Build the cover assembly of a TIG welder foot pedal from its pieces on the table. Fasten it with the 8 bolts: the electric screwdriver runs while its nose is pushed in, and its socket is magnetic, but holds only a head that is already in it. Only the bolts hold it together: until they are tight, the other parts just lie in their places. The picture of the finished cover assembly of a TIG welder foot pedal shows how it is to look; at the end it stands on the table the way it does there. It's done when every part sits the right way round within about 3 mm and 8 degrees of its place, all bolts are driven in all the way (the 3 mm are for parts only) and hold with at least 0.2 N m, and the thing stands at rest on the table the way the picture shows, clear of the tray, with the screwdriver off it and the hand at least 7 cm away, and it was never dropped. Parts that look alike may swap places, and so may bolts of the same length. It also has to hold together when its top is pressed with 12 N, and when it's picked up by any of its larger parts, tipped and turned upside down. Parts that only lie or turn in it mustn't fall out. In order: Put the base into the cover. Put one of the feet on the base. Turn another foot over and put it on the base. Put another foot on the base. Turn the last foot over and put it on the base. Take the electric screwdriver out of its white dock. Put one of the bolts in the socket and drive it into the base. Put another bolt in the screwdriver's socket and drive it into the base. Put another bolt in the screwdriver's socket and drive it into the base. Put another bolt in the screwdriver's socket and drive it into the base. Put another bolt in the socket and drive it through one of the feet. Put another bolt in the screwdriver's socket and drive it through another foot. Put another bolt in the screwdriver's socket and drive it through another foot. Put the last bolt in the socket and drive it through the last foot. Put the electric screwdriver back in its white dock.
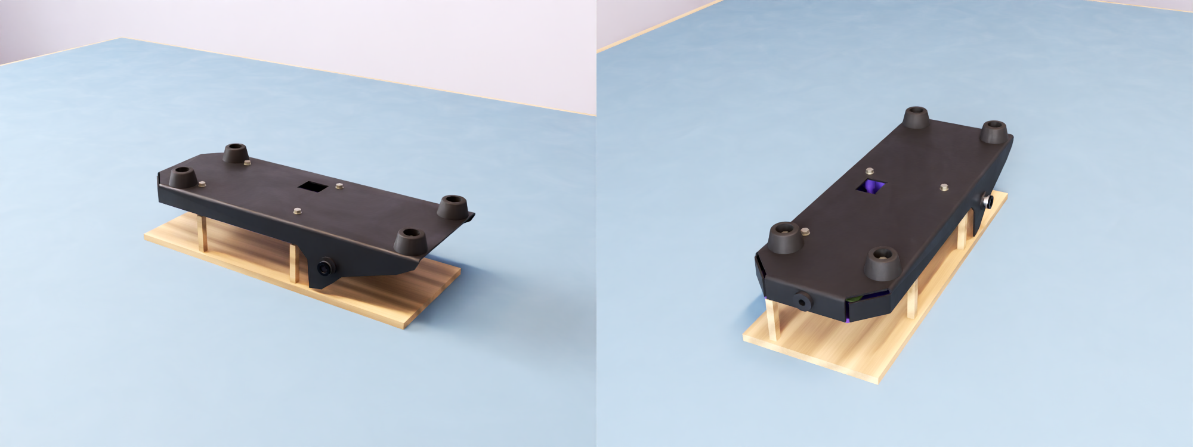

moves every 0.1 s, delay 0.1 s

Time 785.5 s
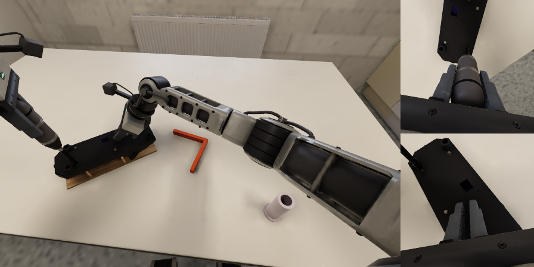C550 R435605333433573493489499599009e533568299 L413570311501600501551500414035e375537253 E494550

hold
hold
hold
hold
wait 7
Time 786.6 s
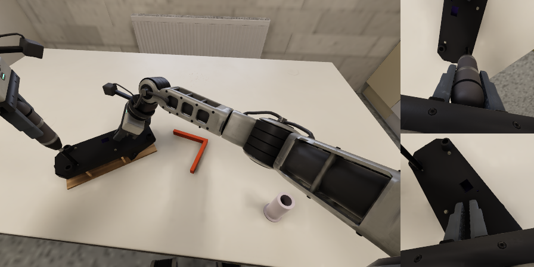C550 R435605333433573493489499599009e533567299 L413570311501600501551500414035e375538253 E494550

hold
hold
hold
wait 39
R500502500 L500501500
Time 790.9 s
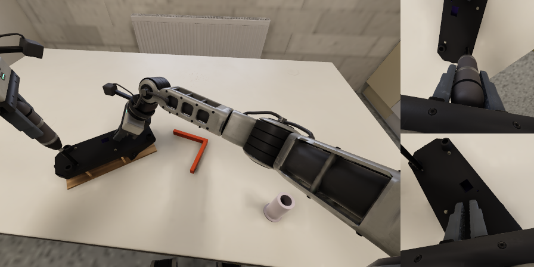C550 R435605333433573493489499599009e533567299 L413570311501600501551500414035e375538253 E494550

R500505500 L500503500
R500507500 L500505500
R500506500 L499507500
R500504500
